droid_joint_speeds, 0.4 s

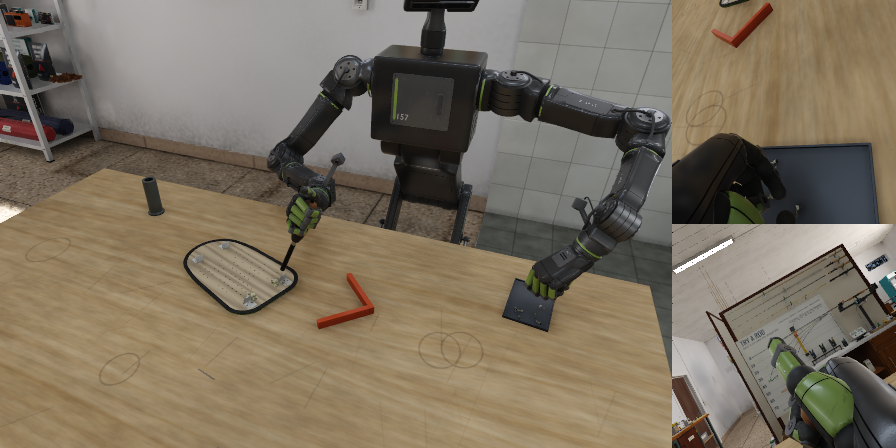R joints 32 31 -48 104 133 35 -30, 601 -76 214, 69 72 -11, 68 -59 43, 0, tips 66 95 80, 21 32 67, 6 29 60, -11 27 59, -29 44 74. L joints 78 74 -96 88 -65 59 121, 424 392 42, -14 11 -98, -44 89 16, 3, tips 17 -34 106, 18 -60 108, 6 -43 74, -9 -40 65, -21 -39 59. Torso joints 366. Base. Camera 1330 255 728, -78 -32 -54, -38 93 0

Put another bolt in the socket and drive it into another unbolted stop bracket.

[0.00, 0.00, 0.00, 0.00, 0.00, 0.00, 0.00, 1.00, 0.000, 0.000, 0.000, 0.000, 0.000, 0.000, 0.000, 0.000, 0.000, 0.000, 0.000, 0.000, 0.000, 0.000, 0.000, -0.13, 0.36, -0.04, 0.36, -0.25, -0.89, 1.32, 0.97, 0.000, 0.000, 0.000, 0.000, 0.000, 0.000, 0.000, 0.000, 0.000, -0.002, -0.002, 0.002, 0.000, 0.000, 0.000, 0.000, 0.000, 0.000, 0.000]
